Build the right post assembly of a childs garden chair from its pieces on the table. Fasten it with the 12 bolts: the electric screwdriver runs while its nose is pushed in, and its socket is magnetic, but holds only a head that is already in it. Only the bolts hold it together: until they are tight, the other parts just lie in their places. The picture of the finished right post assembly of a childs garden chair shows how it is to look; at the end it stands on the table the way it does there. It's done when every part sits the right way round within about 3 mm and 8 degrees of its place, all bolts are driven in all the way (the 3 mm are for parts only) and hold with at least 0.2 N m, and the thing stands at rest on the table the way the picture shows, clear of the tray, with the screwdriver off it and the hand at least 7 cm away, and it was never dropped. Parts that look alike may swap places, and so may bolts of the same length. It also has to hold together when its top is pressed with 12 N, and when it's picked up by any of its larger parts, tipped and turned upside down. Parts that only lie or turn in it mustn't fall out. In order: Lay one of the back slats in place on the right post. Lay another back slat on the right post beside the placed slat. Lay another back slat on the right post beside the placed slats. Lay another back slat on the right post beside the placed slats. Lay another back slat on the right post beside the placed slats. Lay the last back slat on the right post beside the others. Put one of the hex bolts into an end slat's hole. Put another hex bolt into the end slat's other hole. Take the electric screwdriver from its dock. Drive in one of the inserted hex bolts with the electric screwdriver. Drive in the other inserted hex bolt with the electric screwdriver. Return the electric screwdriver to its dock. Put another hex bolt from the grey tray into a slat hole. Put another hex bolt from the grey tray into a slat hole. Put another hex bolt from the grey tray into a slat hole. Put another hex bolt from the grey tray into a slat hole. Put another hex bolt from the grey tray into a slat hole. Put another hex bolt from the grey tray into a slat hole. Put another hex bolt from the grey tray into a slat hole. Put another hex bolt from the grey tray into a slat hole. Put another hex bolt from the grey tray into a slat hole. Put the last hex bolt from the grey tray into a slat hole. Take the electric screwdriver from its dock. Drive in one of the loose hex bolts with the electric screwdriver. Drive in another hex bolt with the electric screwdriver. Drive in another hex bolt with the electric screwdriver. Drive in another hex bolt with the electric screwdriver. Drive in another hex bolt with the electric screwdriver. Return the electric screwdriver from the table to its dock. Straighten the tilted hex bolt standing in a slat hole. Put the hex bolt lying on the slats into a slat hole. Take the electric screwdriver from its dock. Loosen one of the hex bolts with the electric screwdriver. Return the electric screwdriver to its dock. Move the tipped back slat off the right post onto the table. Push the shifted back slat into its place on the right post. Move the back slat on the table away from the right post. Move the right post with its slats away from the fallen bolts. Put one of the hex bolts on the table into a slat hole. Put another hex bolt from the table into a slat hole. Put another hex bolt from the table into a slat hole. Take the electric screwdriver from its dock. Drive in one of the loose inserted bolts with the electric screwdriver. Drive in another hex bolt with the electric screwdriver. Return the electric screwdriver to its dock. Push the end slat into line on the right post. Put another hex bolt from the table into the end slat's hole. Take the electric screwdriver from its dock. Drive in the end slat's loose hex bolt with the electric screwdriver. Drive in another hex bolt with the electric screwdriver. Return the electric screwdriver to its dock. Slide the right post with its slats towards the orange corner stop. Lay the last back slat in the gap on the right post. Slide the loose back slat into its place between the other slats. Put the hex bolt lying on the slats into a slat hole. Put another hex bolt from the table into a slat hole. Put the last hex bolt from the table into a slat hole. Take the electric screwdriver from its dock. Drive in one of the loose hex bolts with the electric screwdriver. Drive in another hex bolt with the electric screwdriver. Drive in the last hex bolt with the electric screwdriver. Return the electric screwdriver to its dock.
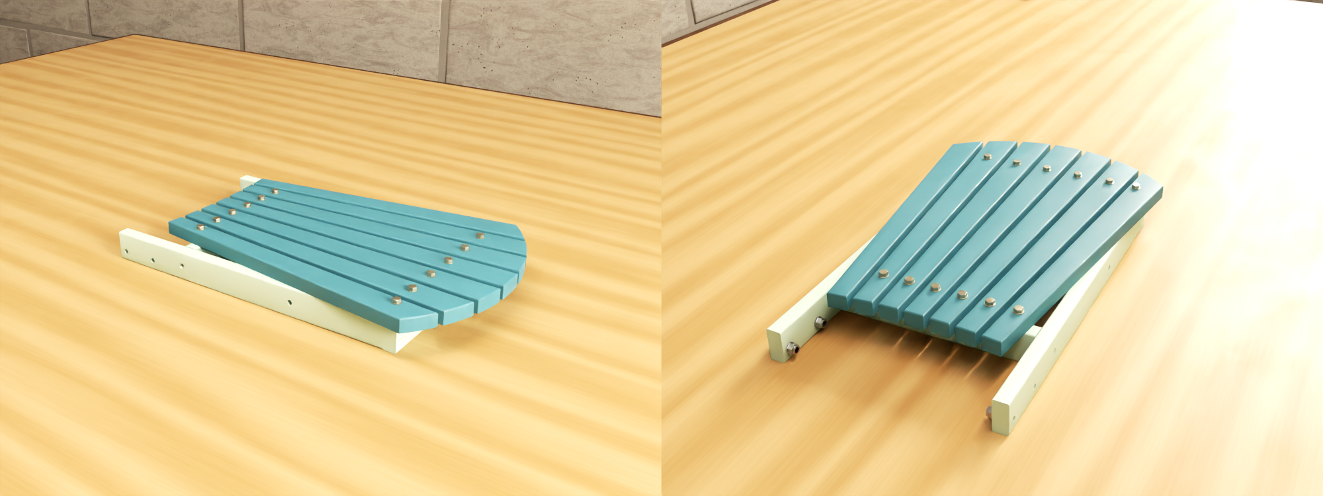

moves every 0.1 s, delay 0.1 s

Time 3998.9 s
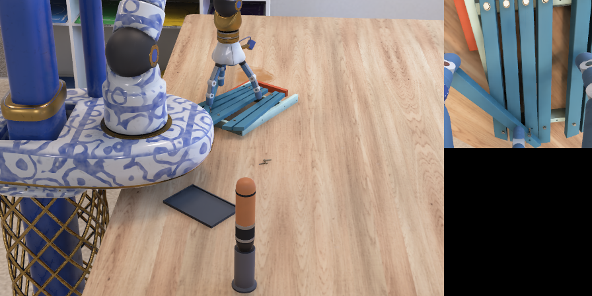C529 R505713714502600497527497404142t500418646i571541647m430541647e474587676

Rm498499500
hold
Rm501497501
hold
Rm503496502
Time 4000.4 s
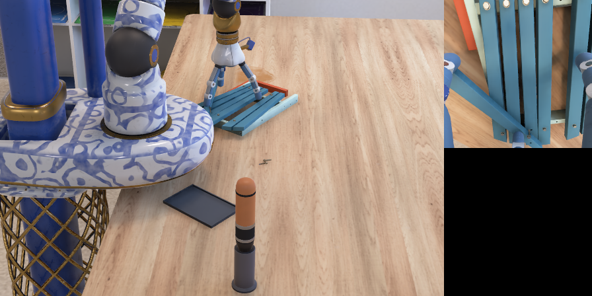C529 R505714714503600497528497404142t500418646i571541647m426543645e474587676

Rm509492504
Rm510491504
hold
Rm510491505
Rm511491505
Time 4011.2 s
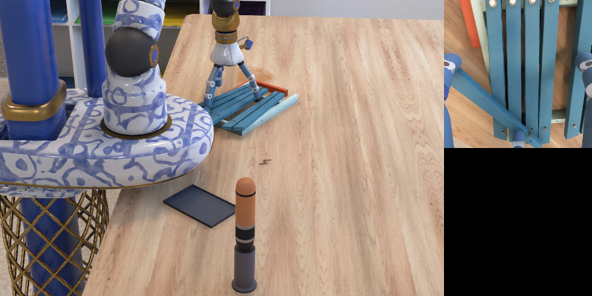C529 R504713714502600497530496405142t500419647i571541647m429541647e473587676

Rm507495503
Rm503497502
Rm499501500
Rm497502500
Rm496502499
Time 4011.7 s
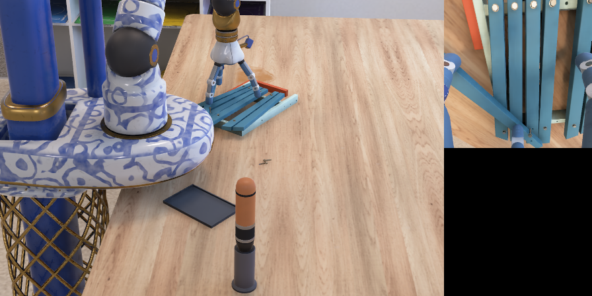C529 R504713715502600497530496405142t500418646i571541647m436536649e473587676

Rm495503499
hold
Rm497502499
Rm496502498
hold
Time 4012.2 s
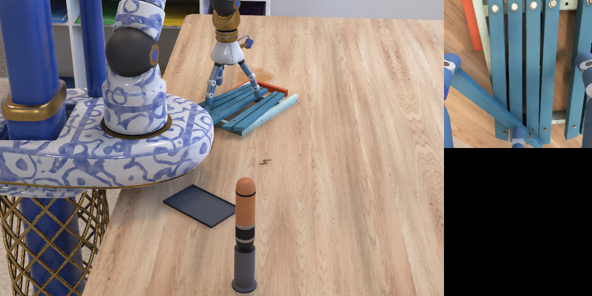C529 R504713715502600497530496405142t500418646i571541647m431540648e473587676

Rm496501498
hold
Rm496501499
Rm495501499
hold
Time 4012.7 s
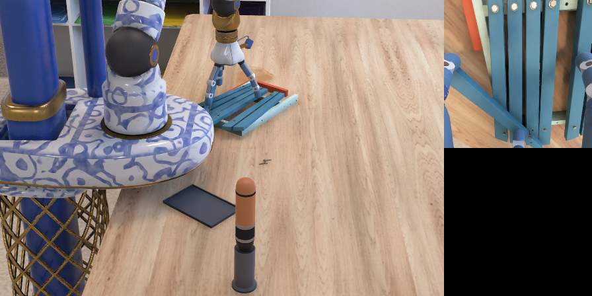C529 R504713715503600497531496405142t500418646i571541647m431541647e473587676

Rm495501498
Rm494501498
Rm496499499
Rm501498501
Rm504496502
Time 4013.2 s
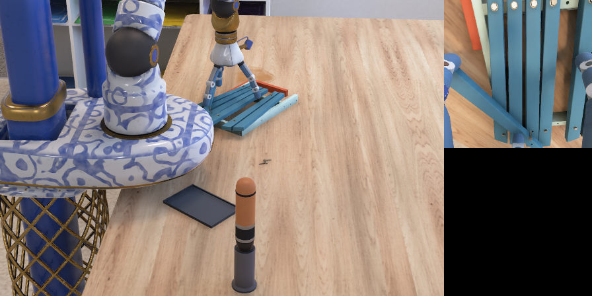C529 R504714715503600498530497405142t500418646i571541647m423544644e473587676

Rm505496502
Rm506495503
Rm507494503
Rm508494504
Rm509493504
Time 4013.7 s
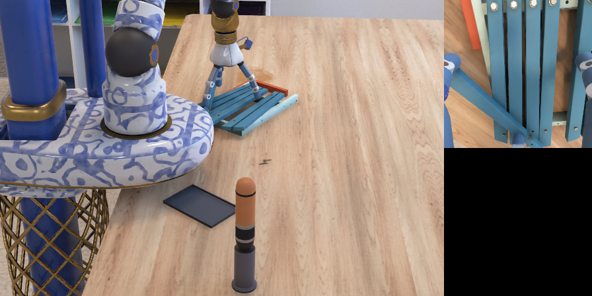C529 R504714715503600498530497405142t500418646i571541647m424544644e473587676

Rt500500501m510493505
Rm511492505
Rm512492505
Rm513491506
Rm514491506
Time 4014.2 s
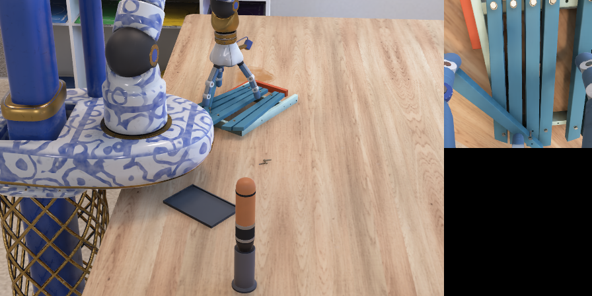C529 R504714714503600498530497405142t500418647i571541647m425544644e473587676

Rt500499499m514490506
Rm515490506
Rm516489507
Rm517489507
hold
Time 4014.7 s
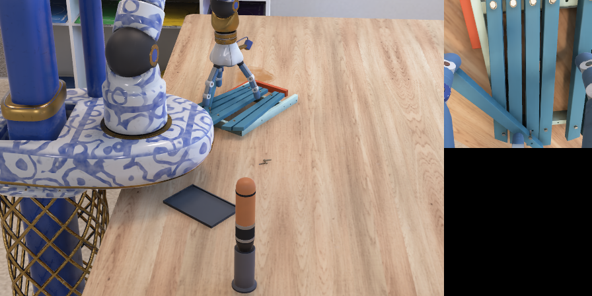C529 R504714714503600497530496405142t500418647i571541647m425543645e473587676

Rm518488507
Rm518488507
Rm519488507
Rm519488507
Rm519488507
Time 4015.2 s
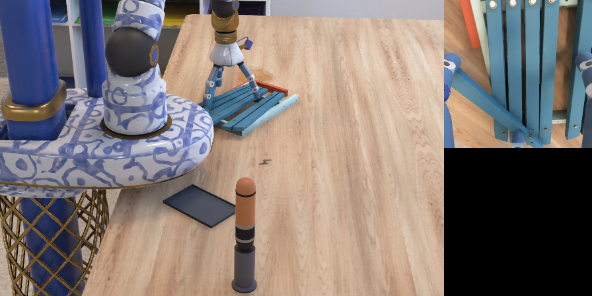C529 R504714714503600497530496405142t500418647i571541647m427542645e473587676

Rm519487507
Rm520487507
hold
hold
hold
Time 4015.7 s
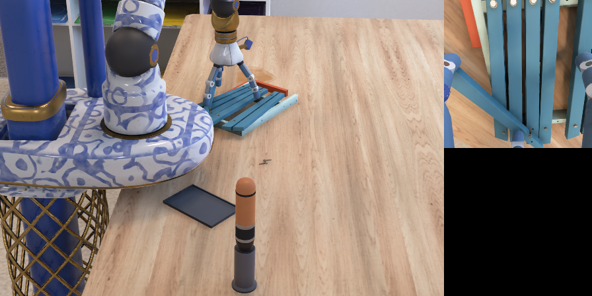C529 R504713714502600497530496405142t500418647i571541647m428541646e473587676

hold
Rm519488506
hold
Rm520488506
hold
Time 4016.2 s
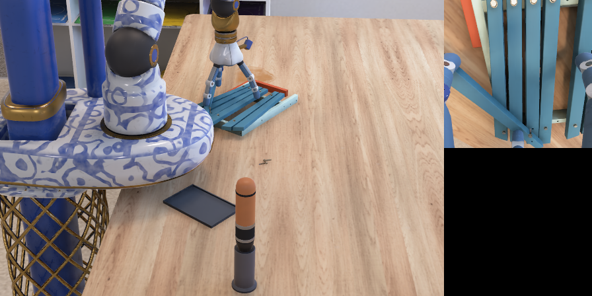C529 R504713714502600497530496405142t500418647i571541647m428541646e473587676

hold
hold
hold
R501504502503499497500
hold
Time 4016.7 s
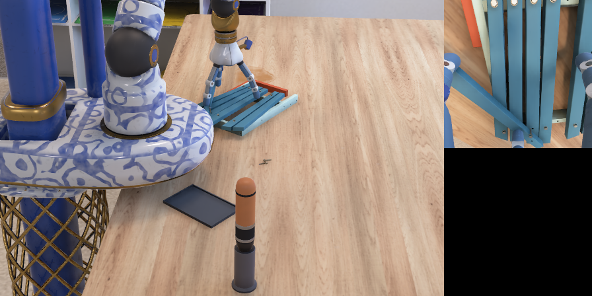C529 R504713714502600496530496405142t500418646i571541647m429541647e473587676

R501504502503498497500
Rt500501500
R501504502
Rm520489506
Rm520489506
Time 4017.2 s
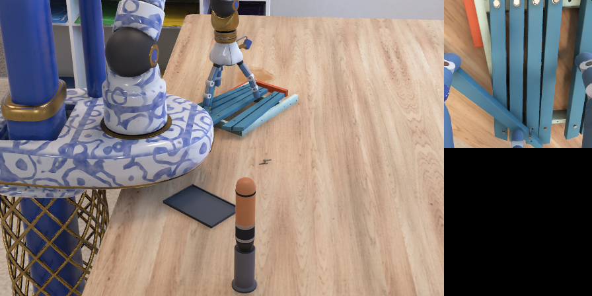C529 R503713715502600497532496405142t500419647i571541647m429540647e473587676

hold
R501505502t500499500m520489506
hold
hold
hold
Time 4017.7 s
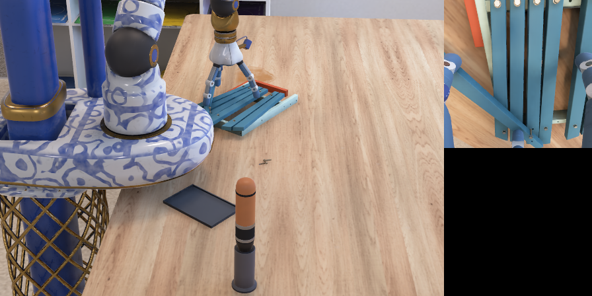C529 R503713715502600497532496405142t500419647i571541647m429541647e473587676

hold
hold
Rm520489506
Rt500498499
Rt500499499
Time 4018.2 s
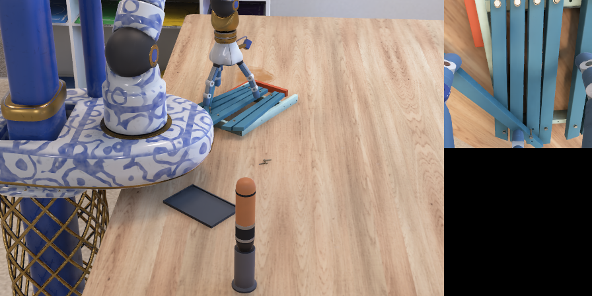C529 R503713715502600497532496405142t500418647i571541647m430541647e473587676

R501505501503499497500m515492505
hold
Rm514492505
Rt500500501m514492505
hold
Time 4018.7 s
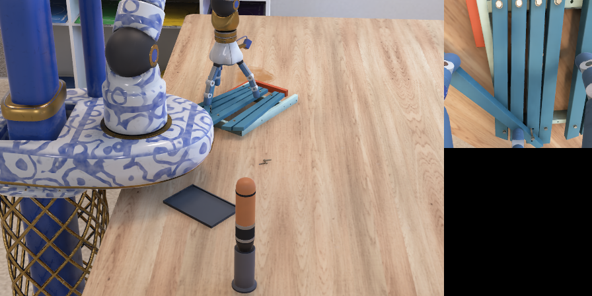C529 R503713715502600497532496405142t500418646i571541647m431540647e473587676

Rm514493504
Rm513493504
hold
hold
Rt500500499m512494504
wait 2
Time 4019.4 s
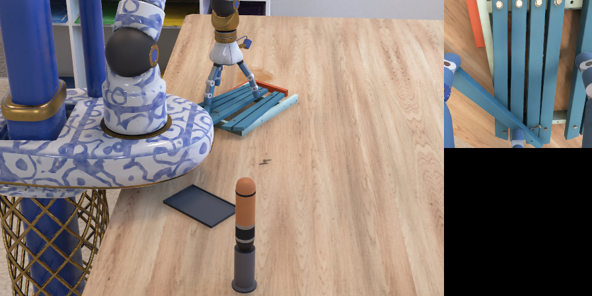C529 R503713715502600497533496406142t500418646i571541647m430540647e473587676

hold
Rm511494504
hold
Rm511495504
hold
hold
Rm510495504
Rm510495503
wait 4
Rm509496504
hold
hold
Rm509496503
hold
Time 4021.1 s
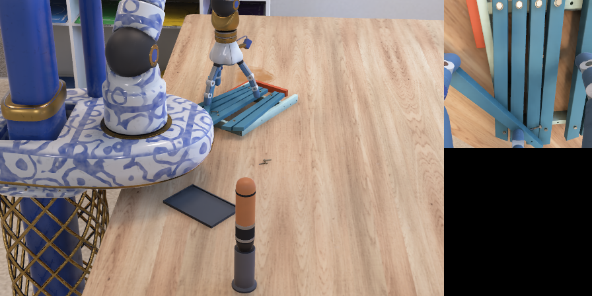C529 R504713715502600497532496405142t500418646i571541647m430541647e473587676

hold
hold
hold
Rm508496503
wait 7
Rm507497503
R500505500503499497500
R499505500503498497500
R499505500502498497500
Rt500500501
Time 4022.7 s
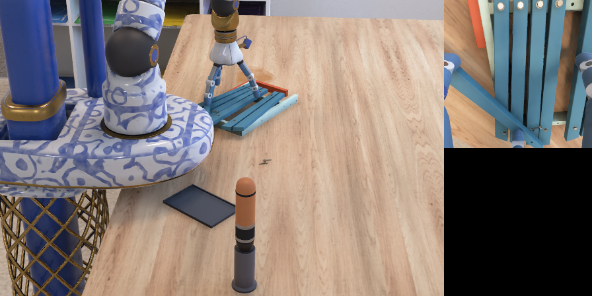C529 R503713715502600497534497406142t500418646i571541647m429541647e473587676

hold
hold
hold
hold
hold
hold
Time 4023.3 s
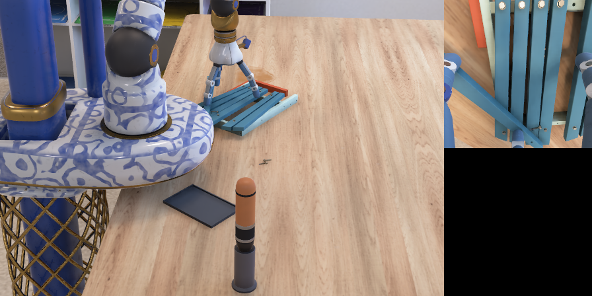C529 R503713715502600497534496406142t500418647i571541647m429541647e473587676

Rt500500499
hold
Rm508497503
hold
hold
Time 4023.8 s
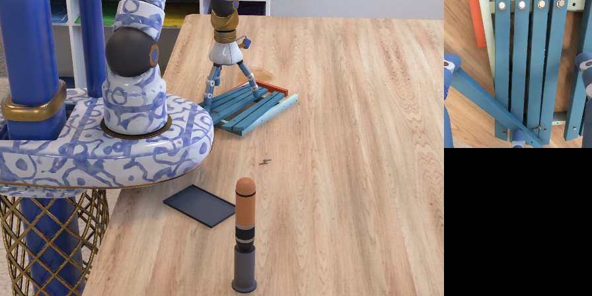C529 R503713715502600497534496406142t500418646i571541647m429541647e473587676

Rt500499500
hold
hold
hold
hold
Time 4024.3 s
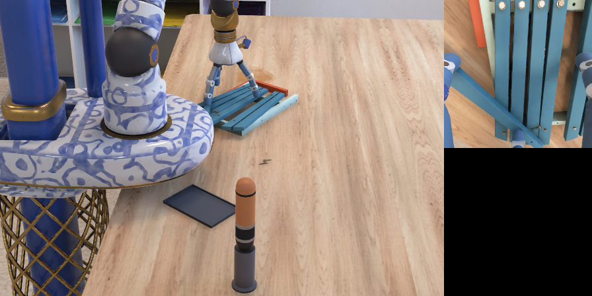C529 R503713715502600497534496406142t500418646i571541647m429541647e473587676

hold
hold
hold
hold
Rm509497503
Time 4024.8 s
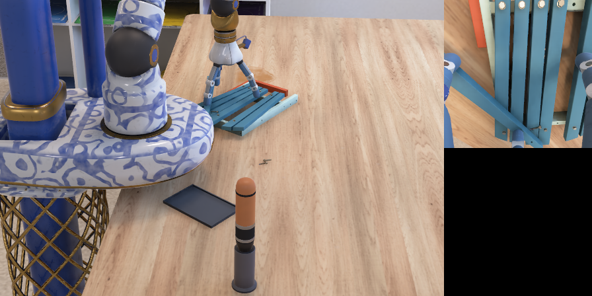C529 R503713715502600497534496406142t500418646i571541647m429541647e473587676

hold
hold
R500504500503499497500
hold
Rt500500501
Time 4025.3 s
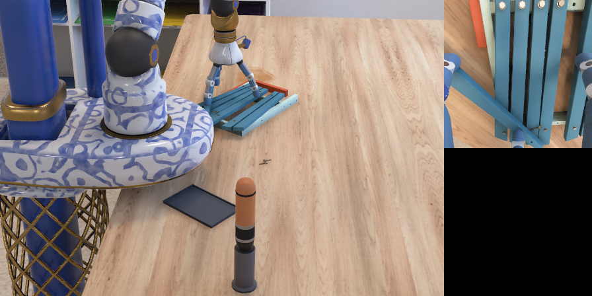C529 R503713715502600497534496406142t500418646i571541647m429541646e473587676

hold
hold
hold
Rt500499499
hold
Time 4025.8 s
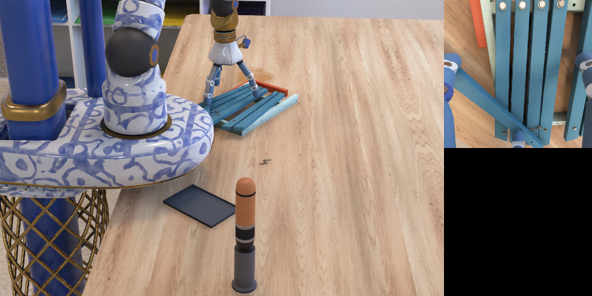C529 R503713715503600497534497406142t500418647i571541647m429541646e473587676

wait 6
Rt500500499
hold
hold
hold
hold
hold
Rt500499501
hold
hold
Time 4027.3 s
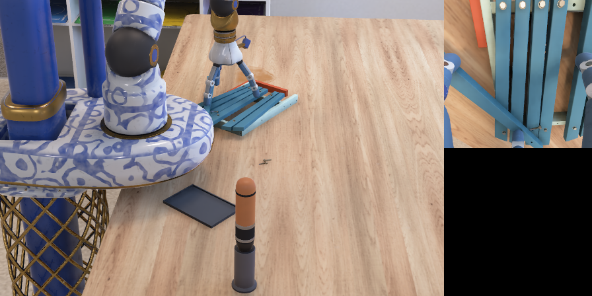C529 R503713715503600497534496406142t500418647i571541647m429541646e473587676

Rm510497504
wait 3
Rt500500499
hold
hold
Rm510497503
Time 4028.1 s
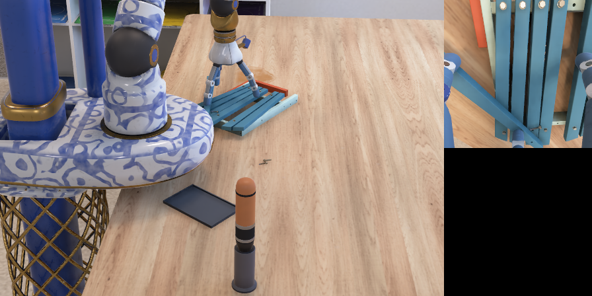C529 R503713715503600497534496406142t500418646i571541647m429541647e473587676

R499505500
R499505500503498498500
hold
R500505500502498497500
hold
hold
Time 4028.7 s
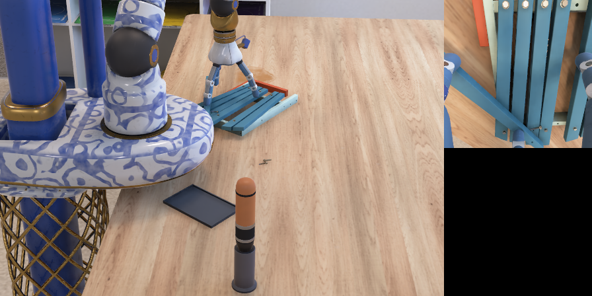C529 R503713716502600497536496407142t500418646i571541647m429541646e473587676

R500504500
hold
Rm509496504
hold
Rt500500501
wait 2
Rm509495503
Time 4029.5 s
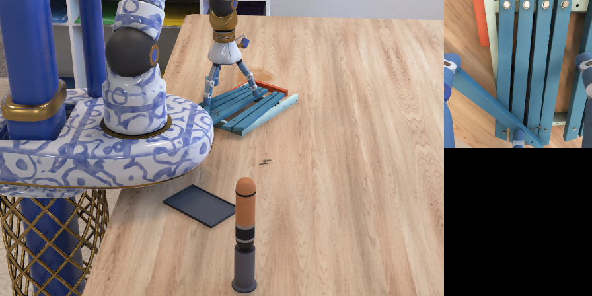C529 R503713716503600497536496407142t500418647i571541647m429541647e473587676

hold
hold
Rt500500499
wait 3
Rm508495503
hold
hold
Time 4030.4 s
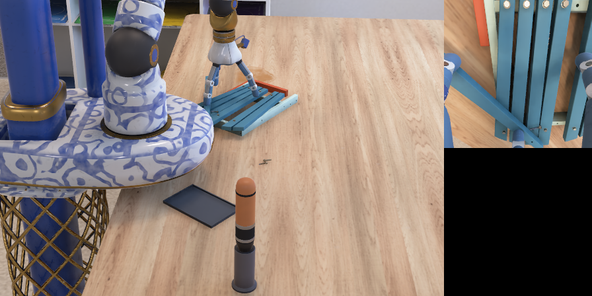C529 R503713716503600497536496407142t500418646i571541647m429541646e473587676

hold
hold
hold
hold
hold
hold
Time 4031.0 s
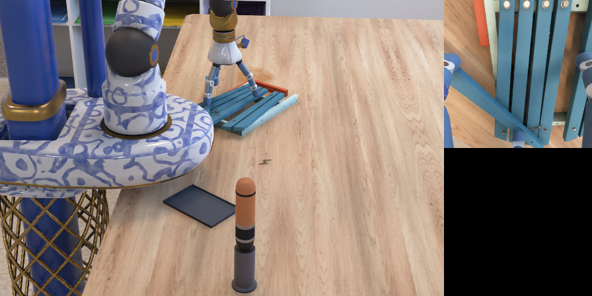C529 R503713716503600497536496407142t500418646i571541647m429541646e473587676

Rm509495504
Rt500500501
hold
hold
Rt500501500
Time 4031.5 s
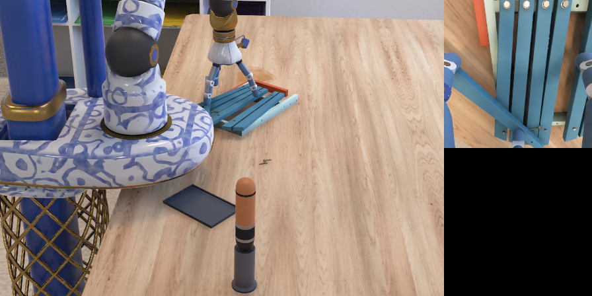C529 R503713716503600497536496407142t500418647i571541647m429541647e473587676

hold
Rm509494504
Rt500499500
hold
hold
Rt500499499
hold
Rm508495503
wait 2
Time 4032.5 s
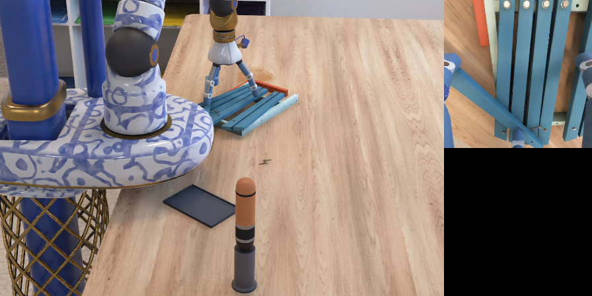C529 R503713716503600497537496407142t500418646i571541647m429541647e473587676

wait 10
Rm509495503
hold
hold
hold
hold
hold
hold
hold
hold
hold
Rt500500501
hold
